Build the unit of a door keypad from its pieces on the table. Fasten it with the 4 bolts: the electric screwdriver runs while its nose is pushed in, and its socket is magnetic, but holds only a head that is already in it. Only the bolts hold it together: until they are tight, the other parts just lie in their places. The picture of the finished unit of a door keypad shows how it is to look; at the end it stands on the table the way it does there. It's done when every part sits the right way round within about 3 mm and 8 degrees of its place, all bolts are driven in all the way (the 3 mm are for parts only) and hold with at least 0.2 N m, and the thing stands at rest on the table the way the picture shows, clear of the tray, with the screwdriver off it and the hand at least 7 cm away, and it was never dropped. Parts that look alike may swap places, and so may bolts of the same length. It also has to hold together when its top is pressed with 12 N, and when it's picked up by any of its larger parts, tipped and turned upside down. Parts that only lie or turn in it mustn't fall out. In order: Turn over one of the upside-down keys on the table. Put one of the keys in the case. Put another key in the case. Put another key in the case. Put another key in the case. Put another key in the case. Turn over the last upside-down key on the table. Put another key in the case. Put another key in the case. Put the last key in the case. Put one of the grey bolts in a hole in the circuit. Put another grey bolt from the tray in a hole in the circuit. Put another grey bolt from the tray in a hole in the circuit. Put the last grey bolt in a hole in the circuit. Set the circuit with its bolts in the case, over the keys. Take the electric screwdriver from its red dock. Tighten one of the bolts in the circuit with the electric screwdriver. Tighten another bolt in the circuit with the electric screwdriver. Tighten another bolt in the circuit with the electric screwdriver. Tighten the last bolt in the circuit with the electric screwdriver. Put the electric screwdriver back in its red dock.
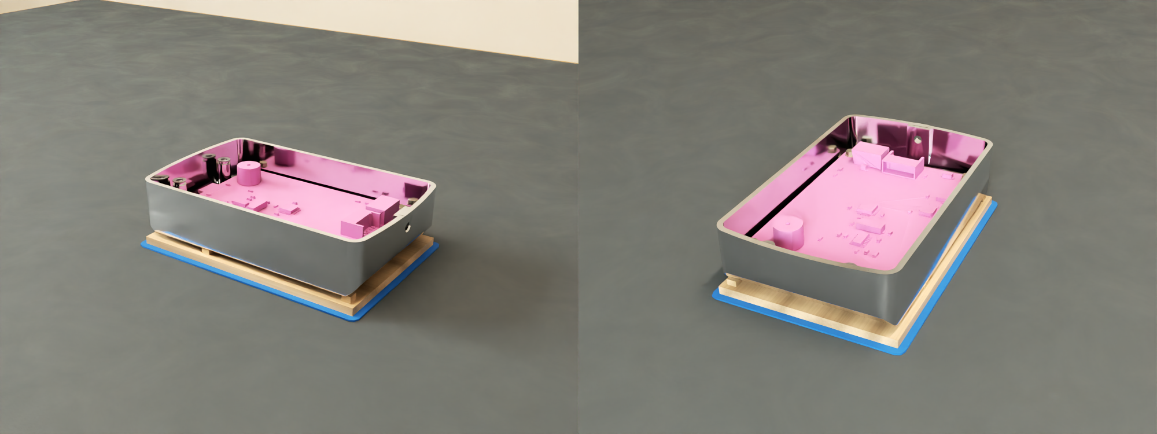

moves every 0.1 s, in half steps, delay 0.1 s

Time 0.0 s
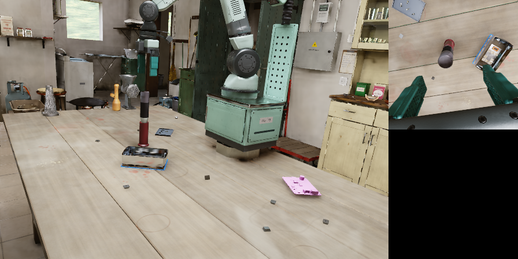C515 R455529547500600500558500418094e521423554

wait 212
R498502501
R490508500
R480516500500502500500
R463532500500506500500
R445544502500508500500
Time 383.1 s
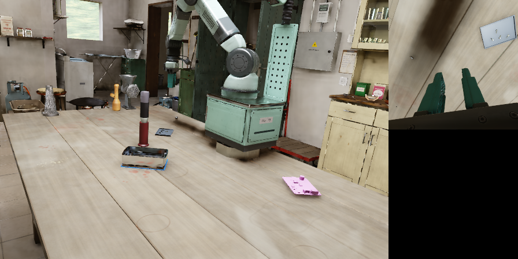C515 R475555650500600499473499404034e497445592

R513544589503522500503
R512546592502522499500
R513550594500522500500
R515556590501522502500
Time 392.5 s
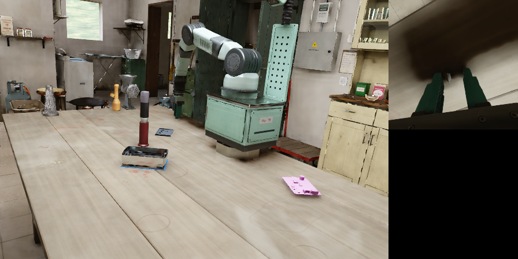C515 R484602680500600500534500406034e500482628

R499500496500500500495
R494500509500500500494
R493504517
R496510515
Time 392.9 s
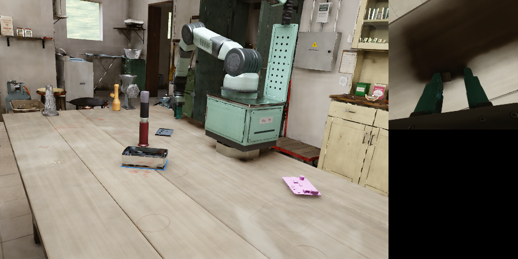C515 R483603680500600500534500406031e499484628

R499512508
R500510503
R498506501
R500506500500500500503
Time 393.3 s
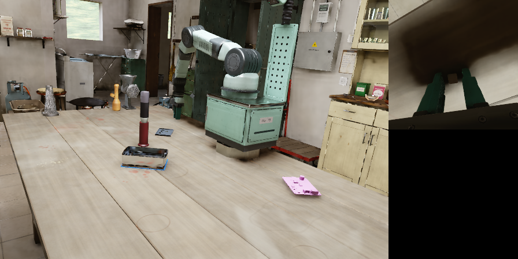C515 R483605681500600500534500406031e499486629

R500504500
R500502500
R500502500500500500497
hold
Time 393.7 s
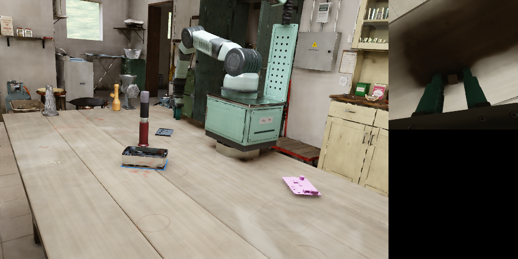C515 R483605681500600500534500406034e499486629

hold
R500502500500500500506
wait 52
R500498500500504500500
R500494500500506500500
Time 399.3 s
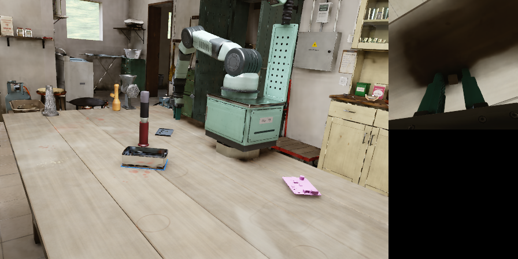C515 R483605681500600500533500406030e499486629

R501494502500506500500
hold
hold
hold
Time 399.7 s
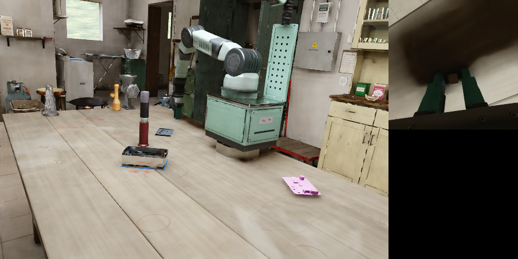C515 R483604682500600500531500405030e499486629

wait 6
R500500500500500500481
hold
hold
hold
hold
hold
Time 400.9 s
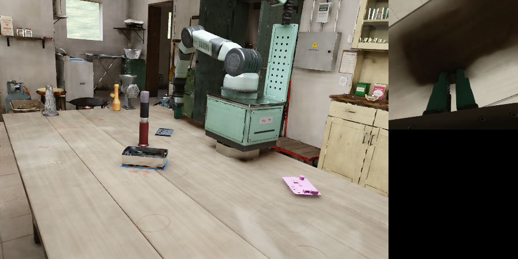C515 R483604682500600500531500405014e499486629

R500500500500500500496
R500500500500500500505
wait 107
R499490498
R499476498
R500450500
R502426499
R498406494
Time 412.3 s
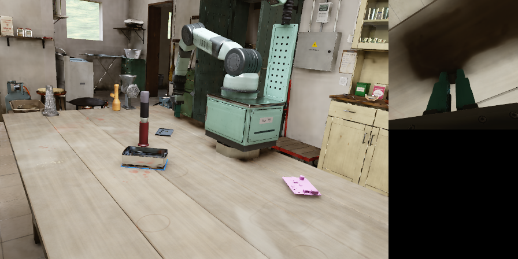C515 R483594681500600500531500405014e500478626

R497400490500498500500e503430463
R494404475499494498500
R492416454499492498500
R488426435500490500500
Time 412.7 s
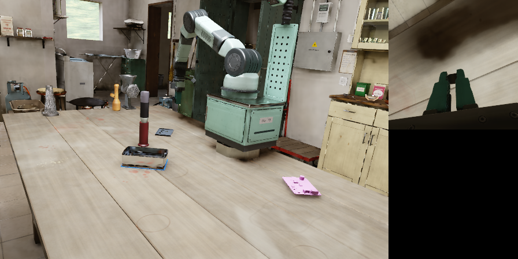C515 R482576677500600500534500406014e501462617

R486434419500488500500
R487442413499488498500
R489444409499486498500
R492448410497486500500
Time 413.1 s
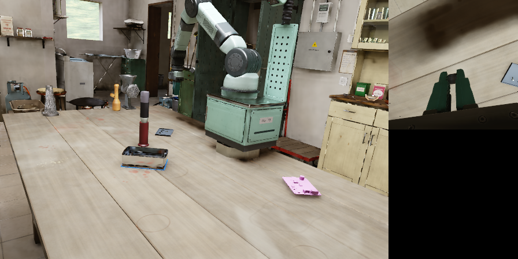C515 R479563660500600501541501409014e503447603

R490448407498486501500
R489450409500486500500
R487452406499486498500
R486456404499486498500
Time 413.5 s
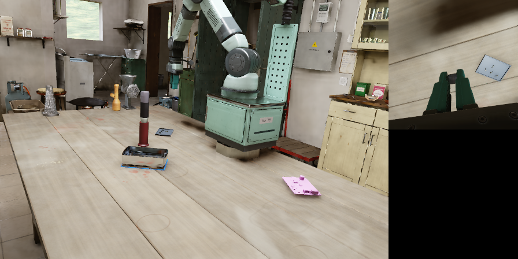C515 R477552641500600501551501414014e508435588

R487460403499484498500
R488462401500482500500
R487466403498482501500
R486470402498482501500
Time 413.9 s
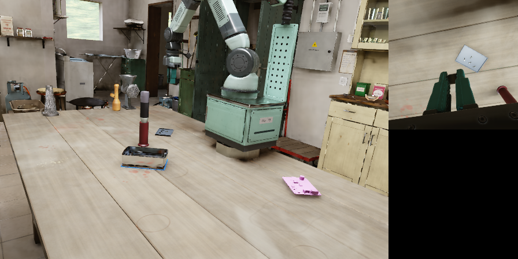C515 R474543620500600501561501421014e516428575

R489476402499482498500
R493478397499480498500
R493480394500478500500
R492486393500476500500
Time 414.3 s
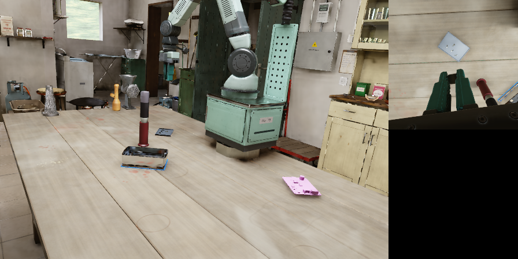C515 R472538599500600500571500430014e523423566

R487492393499476498500
R489498395497476500500
R490506397498476501500
R490512397498474501500
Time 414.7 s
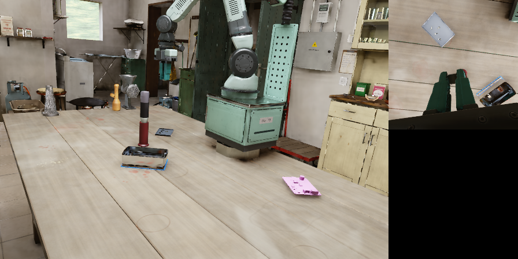C515 R469537576500600500583500444014e526422560

R488516398500476500500
R486522399500476500500
R485530400498478501500
R482536402497478500500
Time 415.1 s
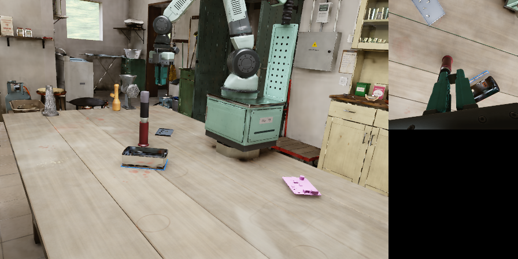C515 R467541554500600501592500460014e522423554

R480540404500480500500
R481542408500480500500
R480546411498482501500
R480550414498482501500
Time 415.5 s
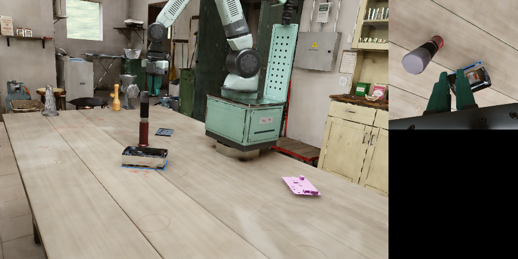C515 R462550534500600500597500474014e511429546

R480554414500482500500
R478554415500482500500
R477558416498484501500
R480566421498486501500
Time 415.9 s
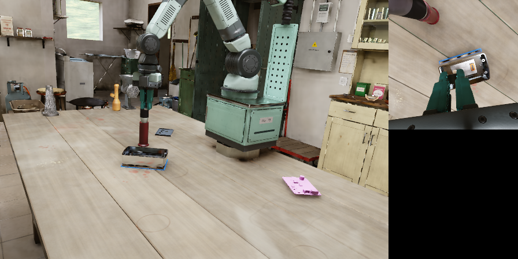C515 R457563513500600500599500488014e499438535

R484576430498486501500
R490586448500488500500
R494596467
R497600485498498501500
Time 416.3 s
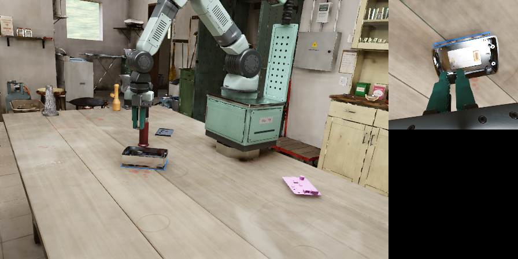C515 R455578502501600500600499496014e489452524

R498596497
R498576501
R498550501
R497522500
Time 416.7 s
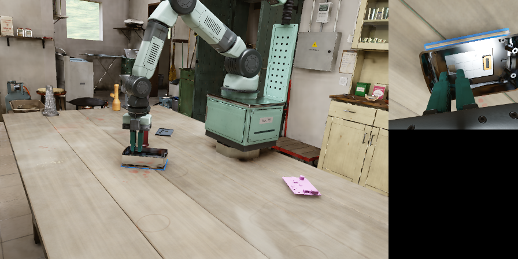C515 R454597501500600500600500496014e482464520

R500508500
hold
hold
hold
